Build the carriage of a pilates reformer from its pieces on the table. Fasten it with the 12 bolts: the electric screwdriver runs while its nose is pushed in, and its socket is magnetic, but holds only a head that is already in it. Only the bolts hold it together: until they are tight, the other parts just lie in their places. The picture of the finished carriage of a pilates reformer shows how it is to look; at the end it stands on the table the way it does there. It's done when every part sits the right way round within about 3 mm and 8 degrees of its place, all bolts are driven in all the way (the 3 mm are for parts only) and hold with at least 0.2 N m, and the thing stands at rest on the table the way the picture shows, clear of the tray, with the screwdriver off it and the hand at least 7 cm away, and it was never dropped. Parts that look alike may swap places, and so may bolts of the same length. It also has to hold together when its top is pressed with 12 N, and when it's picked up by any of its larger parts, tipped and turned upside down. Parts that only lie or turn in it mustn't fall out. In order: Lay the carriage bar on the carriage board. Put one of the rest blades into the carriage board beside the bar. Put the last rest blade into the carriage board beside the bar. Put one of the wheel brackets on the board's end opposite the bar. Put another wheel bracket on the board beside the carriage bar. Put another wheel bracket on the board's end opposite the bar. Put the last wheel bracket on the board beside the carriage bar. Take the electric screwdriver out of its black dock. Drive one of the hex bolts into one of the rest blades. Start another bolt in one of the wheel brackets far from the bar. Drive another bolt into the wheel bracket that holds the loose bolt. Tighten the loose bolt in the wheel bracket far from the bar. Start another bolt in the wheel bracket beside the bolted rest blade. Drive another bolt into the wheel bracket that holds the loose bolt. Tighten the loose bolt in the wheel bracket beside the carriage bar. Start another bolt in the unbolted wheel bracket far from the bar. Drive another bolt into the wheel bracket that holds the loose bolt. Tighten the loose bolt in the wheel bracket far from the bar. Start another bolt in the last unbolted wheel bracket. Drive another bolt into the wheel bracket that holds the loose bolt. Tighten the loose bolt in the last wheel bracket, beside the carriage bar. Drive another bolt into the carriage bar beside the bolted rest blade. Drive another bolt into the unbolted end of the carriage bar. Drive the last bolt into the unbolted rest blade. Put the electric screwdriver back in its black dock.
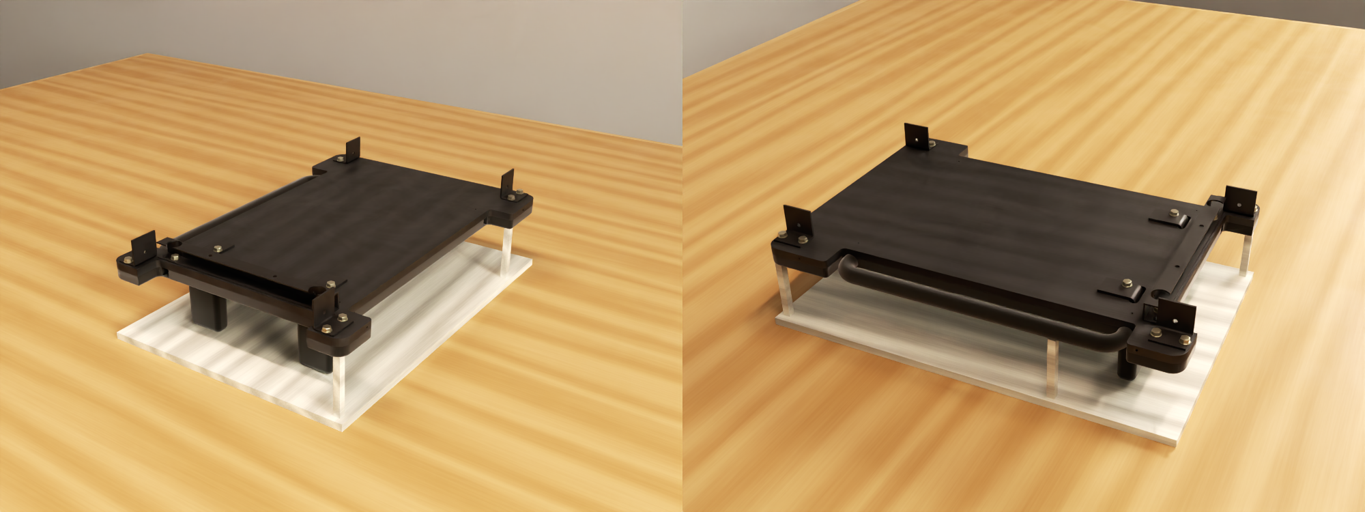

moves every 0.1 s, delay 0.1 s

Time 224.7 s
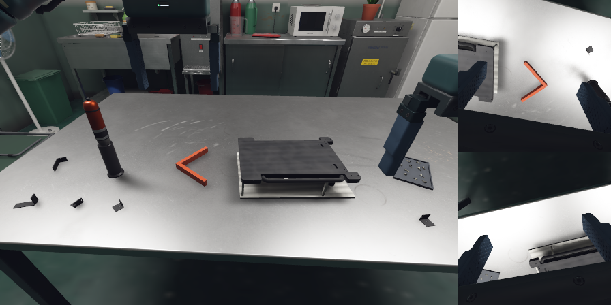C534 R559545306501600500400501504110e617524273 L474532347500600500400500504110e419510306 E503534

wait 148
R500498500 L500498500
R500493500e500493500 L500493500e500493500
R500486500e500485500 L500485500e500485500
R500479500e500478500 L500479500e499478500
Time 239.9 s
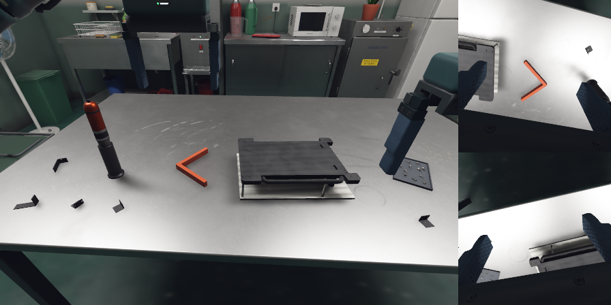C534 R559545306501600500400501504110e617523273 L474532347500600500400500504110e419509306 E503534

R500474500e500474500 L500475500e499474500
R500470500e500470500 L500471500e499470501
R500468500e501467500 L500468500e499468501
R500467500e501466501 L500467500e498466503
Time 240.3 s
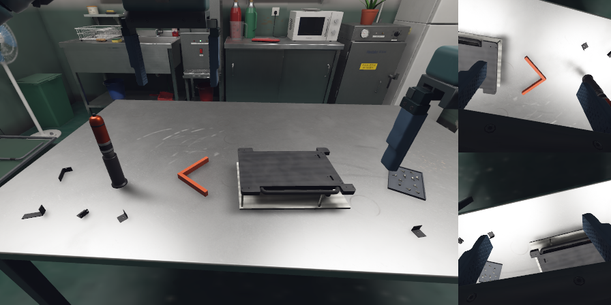C534 R559542306501600500400501504110e616521272 L473529347500600500400500504110e420507305 E503534

R500468500e502466502 L501467500e497465504
R500471500e503468503 L501470500e495467506
R500475500e504472503 L500474500e493471507
R500480500e505477504 L500480500e492476508
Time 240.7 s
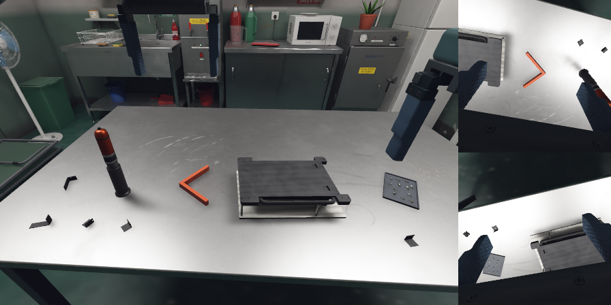C534 R559539306501600500400501504110e615519272 L474526347500600500400500504110e421505304 E503534

R500487500e505484504 L500487500e492482509
R500494500e504491504 L501494501e493490508
hold
L500501500
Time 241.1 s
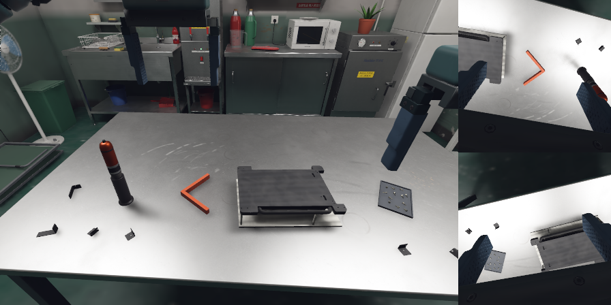C534 R558544306501600500400501504110e616523273 L474531347500600500400500504110e419509306 E503534

hold
hold
hold
E499503
E495516
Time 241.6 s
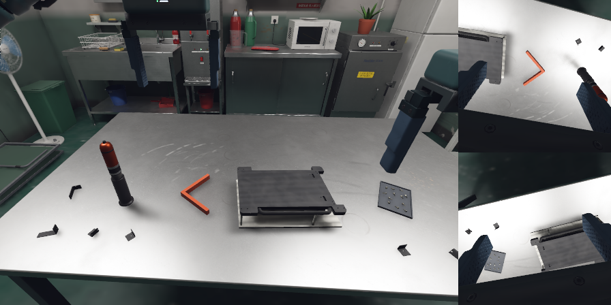C534 R559544306501600500400501504110e616523273 L474531347500600500400500504110e419509306 E503534

E489534
E487542
E490532
hold
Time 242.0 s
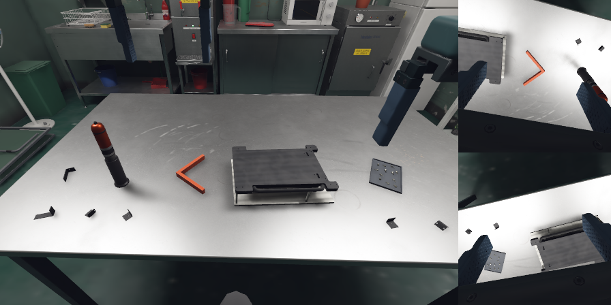C541 R555542309501600500400501500110e615520279 L469529347500600500400500500110e416506303 E501542

hold
hold
hold
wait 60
B501498500
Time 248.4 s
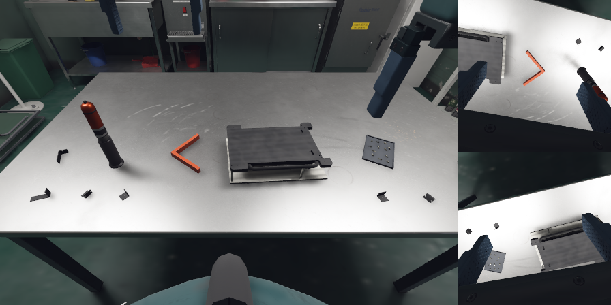C544 R554541311501600500400501499110e614520281 L467528347500600500400500499110e415506303 E500544

B505493500
B510487500
B515481500
B519475500
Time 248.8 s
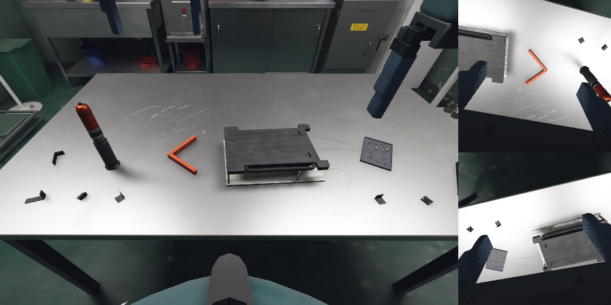C544 R554541311501600500400501499110e614520281 L467528347500600500400500499110e415506303 E500544

B522470500
B524468500
B525466500
B526465500
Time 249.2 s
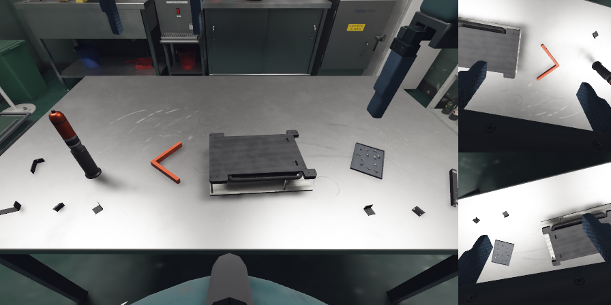C544 R554541311501600500400501499110e614520281 L467528347500600500400500499110e415506303 E500544

B526466500
B524469500
B521472500
B517477499
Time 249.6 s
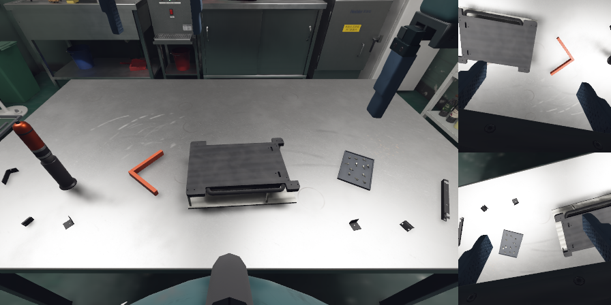C544 R554541311501600500400501499110e614520280 L467528347499600500400499499110e415506303 E500544

B513482499
B509488500
B504495501
hold
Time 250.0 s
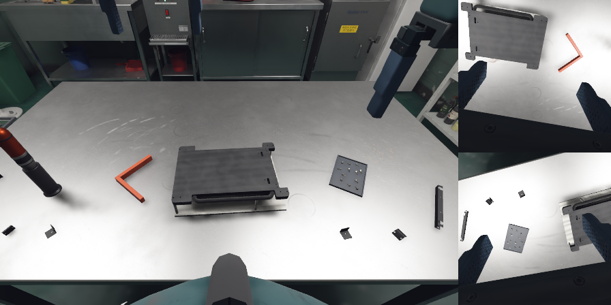C544 R554541311501600500400501499110e614520280 L467528347499600500400499499110e415506302 E500544

hold
hold
hold
hold
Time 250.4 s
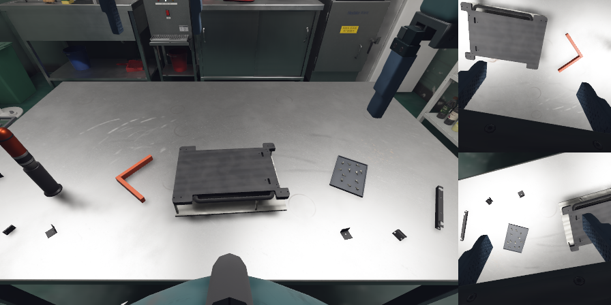C544 R554541311501600500400501499110e614520281 L467528347500600500400500499110e415506303 E500544

hold
hold
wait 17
R502502501500502501497
R508506502498509502500e507501490
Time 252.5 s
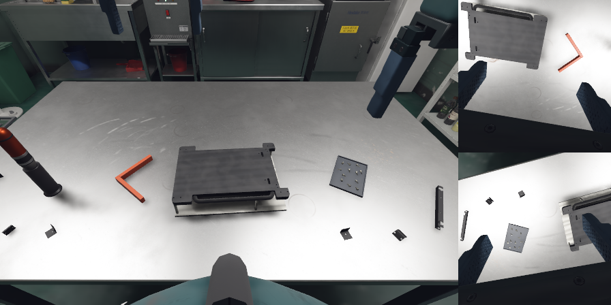C544 R555541311500600500400500500107e614520280 L467528347500600500400500499110e415506303 E500544

R515512504497517504495
R521519508495525507500e516512479
R526525511494531508495
R528526512493534507500
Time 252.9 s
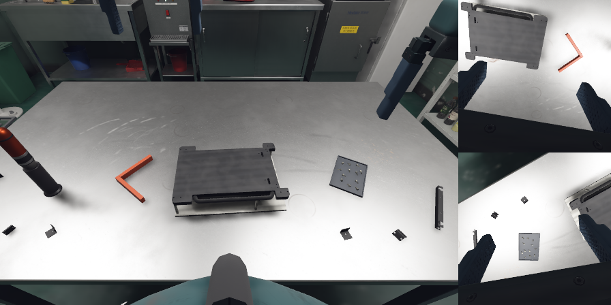C544 R561547313492600495404494529098e619523275 L467528347500600500400500499110e415506303 E500544

R528526512493534507495
R529526513493535506500
R530526512492535504495
R530525512491535503500
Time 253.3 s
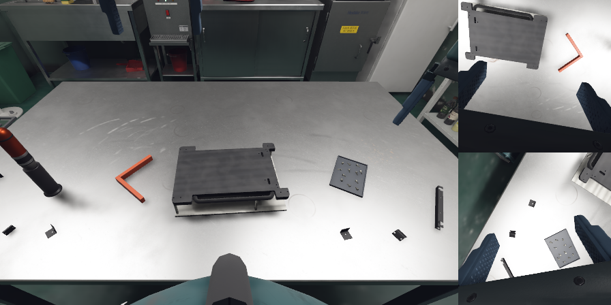C544 R575560320478597491438493578087e625532264 L467528347500600500400500499110e415506303 E500544

R529525512492534503495
R528525511492534502500
R529525511492535501495
R530526512491535501500
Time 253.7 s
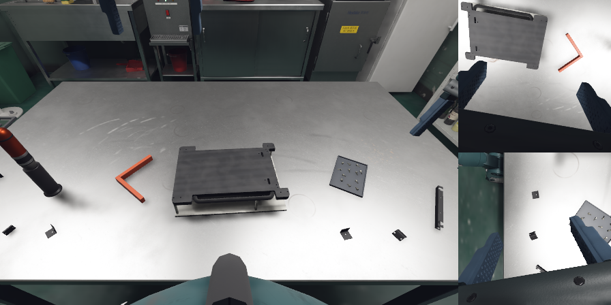C544 R588571325470595493485503599077e627536259 L467528347500600500400500499110e415506303 E500544

R530527512491534500495
R531526512491534499500
R531525512492534499495
R531525512492534498500e500500500
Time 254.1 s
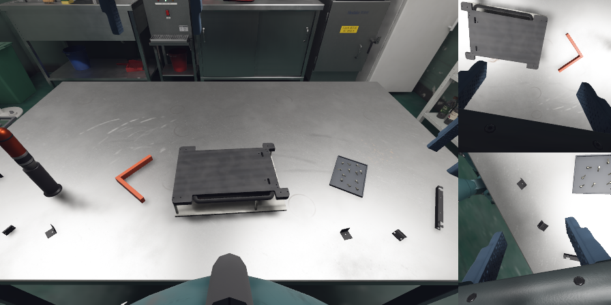C544 R600581330467594496530515594068e628538258 L467528347500600500400500499110e415506303 E500544

R532525512491535497495
R531525513491535496500
R530527513492535496495
R531526513493535495500
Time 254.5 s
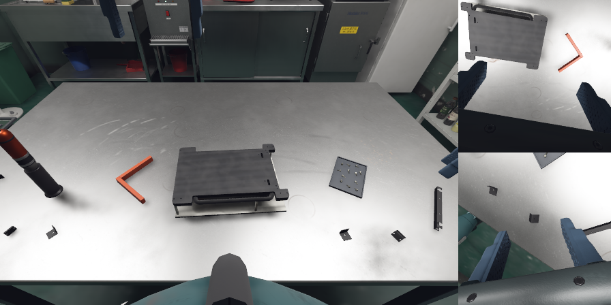C544 R615595336471596500578523558057e627540261 L467529347500600500400500499110e415506303 E500544

R533526513493535495494
R534526513493535494500
R534526513493534493495e493501519
R534526513494534492500 Le502502499
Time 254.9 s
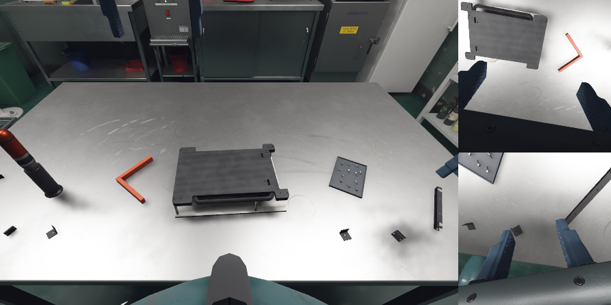C544 R630607342480598503598520509046e624542267 L467529347500600500400500499110e415506303 E500544

R534525512495535491495e490504522
R534527511495535490500 Le502502500
R533528511496532490497e484508529
R525531508497525492500
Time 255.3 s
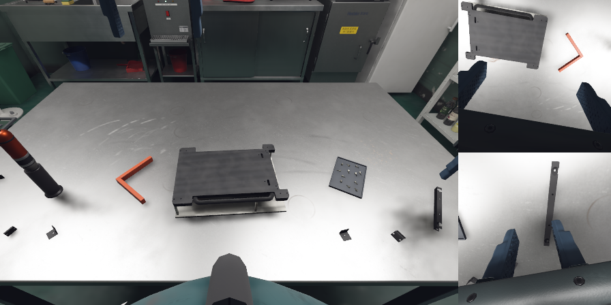C544 R645618347495600501591505458038e619545278 L467529347499600500400499499110e415506303 E500544

R516527507499516494500
R508526502499508497500
R503519501
R501510500
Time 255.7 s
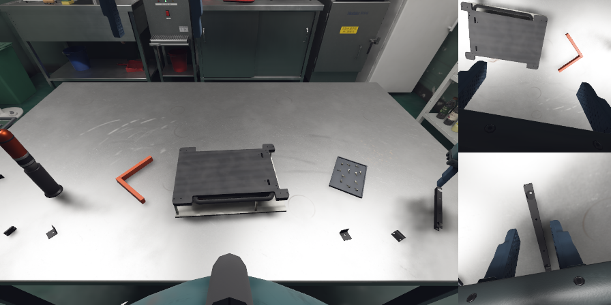C544 R650629348500600500583500444038e613552285 L467529347500600500400500499110e415506303 E500544

hold
hold
hold
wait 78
R500500501500500500497
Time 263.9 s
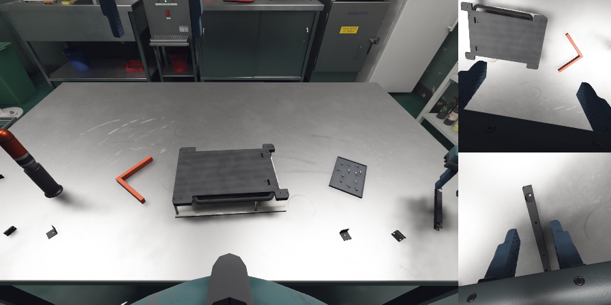C544 R649630348500600500583500445038e613552285 L467529347500600500400500499110e415506303 E500544

R501505502
R502511502500500500497
R503514503500501500497
R503513503500501499497
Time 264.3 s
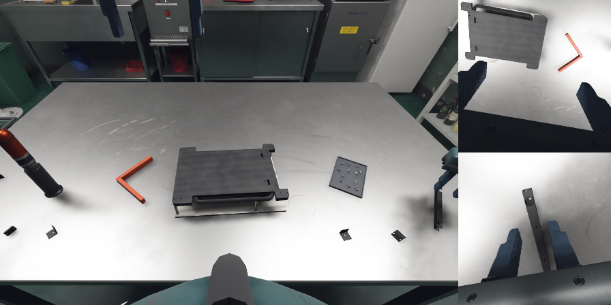C544 R650633349500600500583500444032e608556290 L467529347500600500400500499110e415506303 E500544

R501511502500500499497e473519520
R500506500500500500497
R499503499500500500497
R501500500500500500497
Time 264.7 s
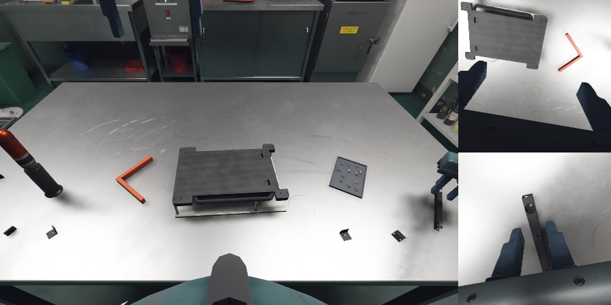C544 R650637349500600500583500444026e602561295 L467529347500600500400500499110e415506303 E500544

R500501500500500500497
hold
R500500500
hold
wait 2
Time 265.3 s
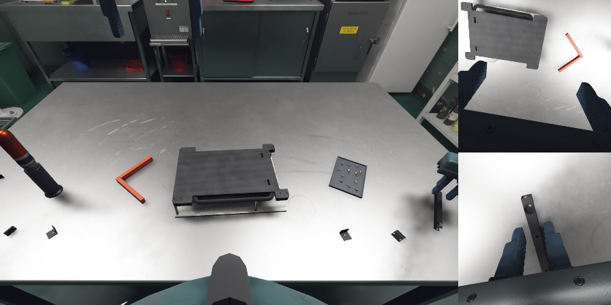C544 R650637349500600500583500444023e602561295 L467529347500600500400500499110e415506303 E500544

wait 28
Re497502502
hold
R499500500e492504505 B500499500
B501499500
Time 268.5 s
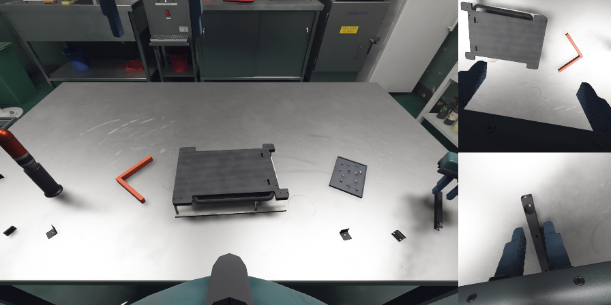C544 R650636349500600500583500444023e600562296 L467529347500600500400500499110e415506303 E500544

hold
hold
hold
hold
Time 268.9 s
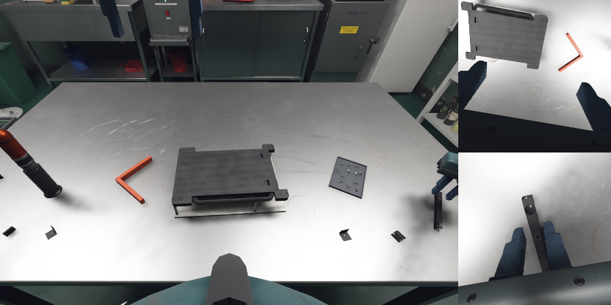C544 R650637349500600500583500444023e599563296 L467529347500600500400500499110e415506303 E500544

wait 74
R500499500500500500515
R501496501e518488489
R498492500
R493490493e541472466
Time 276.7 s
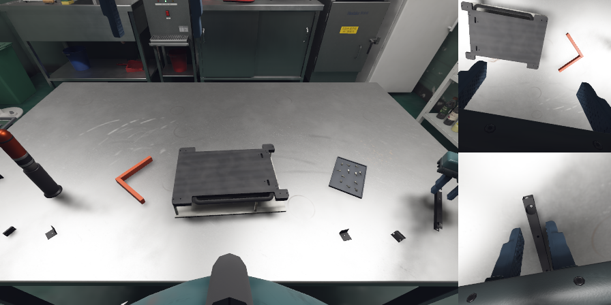C544 R650636350500600500583500444033e602561295 L467529347500600500400500499110e415506303 E500544

R486488492
R481488489
R475492484
R472496482
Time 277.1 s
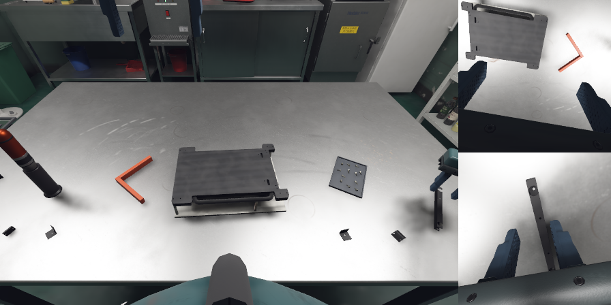C544 R644630345501600501583500444038e619548277 L467529347500600500400500499110e415506303 E500544

R471499482
R475500485
R481500488
R488500492
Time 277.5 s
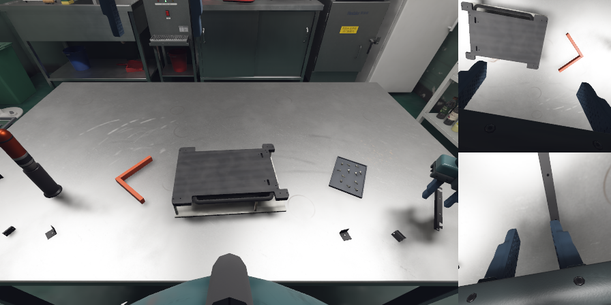C544 R633630338501600501583500444038e624545268 L467529347500600500400500499110e415506303 E500544

R493500496
R497500498
hold
hold
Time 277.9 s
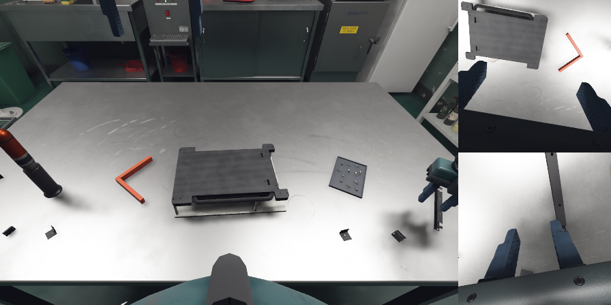C544 R631630337501600501583500444038e625545267 L467529347500600500400500499110e415506303 E500544

hold
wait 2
B503495500
B508488500
B513479500
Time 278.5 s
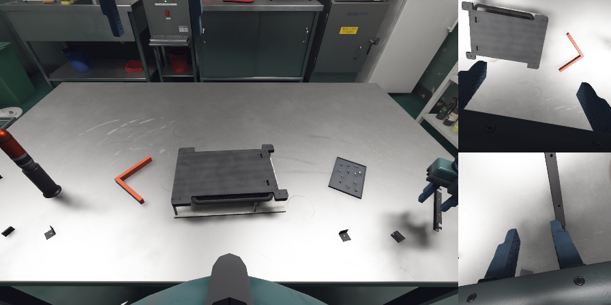C543 R631629337501600501583500444038e625545267 L467529347500600500400500499110e415506303 E500544

B517473500
B519471500
B519472500
B517475501
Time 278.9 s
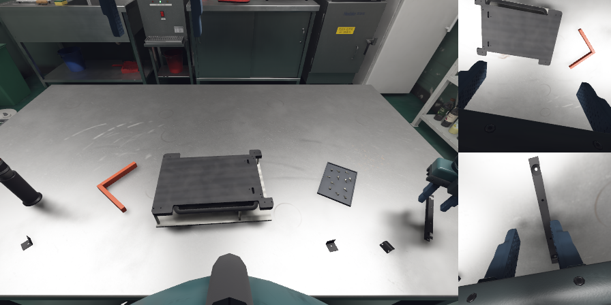C544 R631630337500600501583500444038e624545267 L467529347500600500400500499110e415506303 E500544

B512480501
B507489500
hold
hold
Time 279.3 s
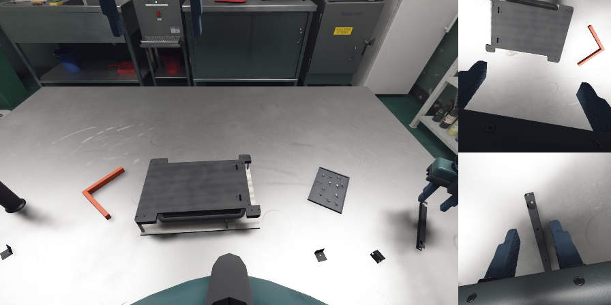C544 R630630337500600501583500444038e624545267 L467529347499600500400499499110e415506303 E500544

hold
hold
hold
hold
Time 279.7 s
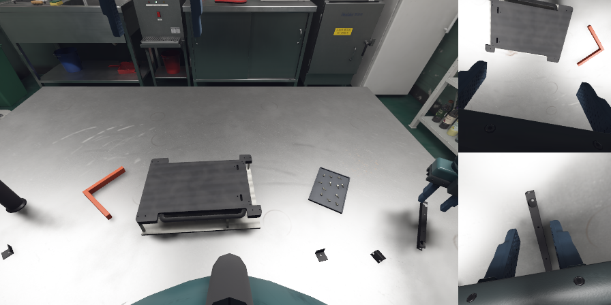C544 R631630337501600501583500444038e625545267 L467529347500600500400500499110e415506303 E500544

hold
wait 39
R500502500500500500497
R501507499
R501512499500500500497
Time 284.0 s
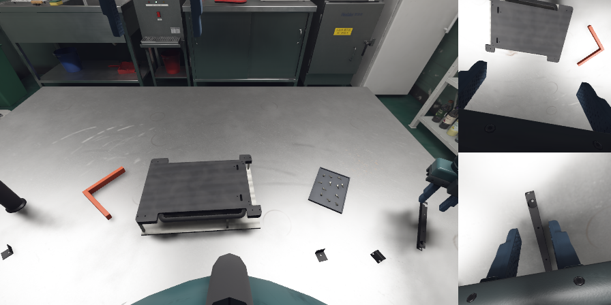C544 R631631336500600501583500444035e624545267 L467529347500600500400500499110e415506303 E500544

R501515499
R501515500500500500497
R501513500
R501511500500500500497
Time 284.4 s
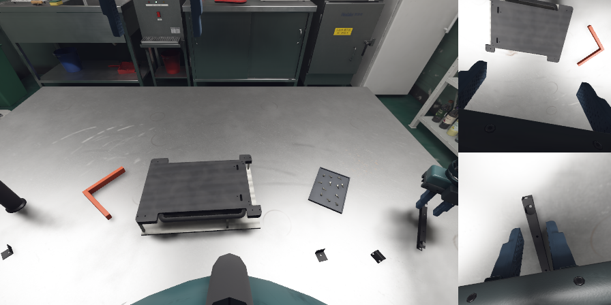C544 R631637336500600501583500444029e623547269 L467529347500600500400500499110e415506303 E500544

R500510499
R500508500500500500497
R500504500
hold
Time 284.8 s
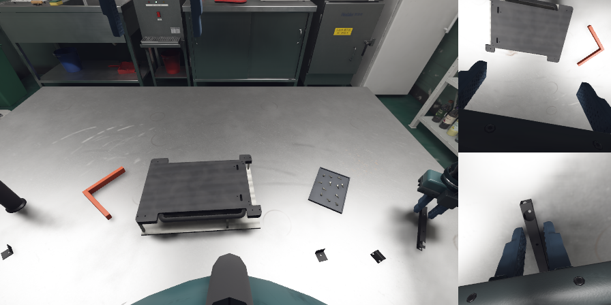C544 R631640336500600500583500444023e623549270 L467529347500600500400500499110e415506303 E500544

hold
R500500500500500500497
hold
R500500500500500500497
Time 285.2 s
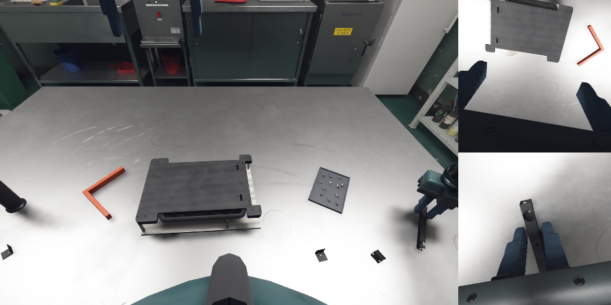C544 R631640336500600500583500444020e623549270 L467529347500600500400500499110e415506303 E500544

hold
R500500500500500500497
hold
R500500500500500500497
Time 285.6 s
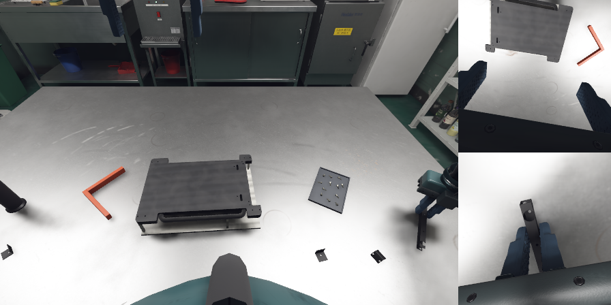C544 R631640336500600500583500444014e623549270 L467529347500600500400500499110e415506303 E500544

hold
R500500500500500500497
hold
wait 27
R500495500
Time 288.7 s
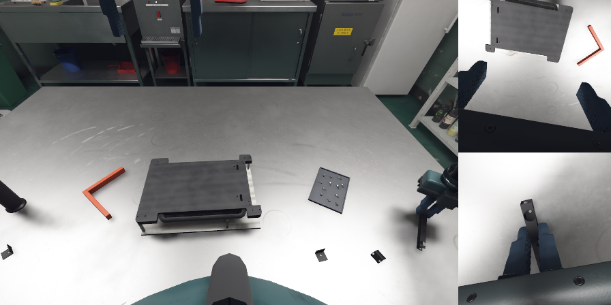C544 R631640336500600500583500444011e623549270 L467529347500600500400500499110e415506303 E500544

R500486500
R497477501
R493471502500499500500
R481473504500497500500
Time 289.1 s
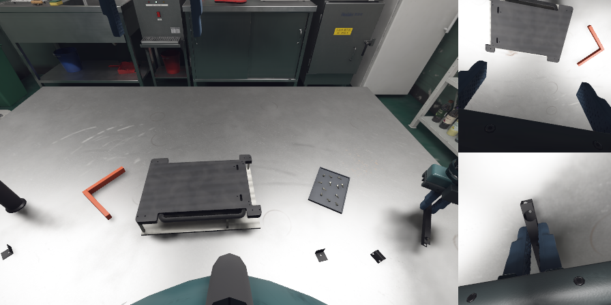C544 R630632337500600501583500444011e624546268 L467529347500600500400500499110e415506303 E500544

R466481506500495500500
R455489508500493500500
R451493510500492501500
R450494510500493501500e493495517
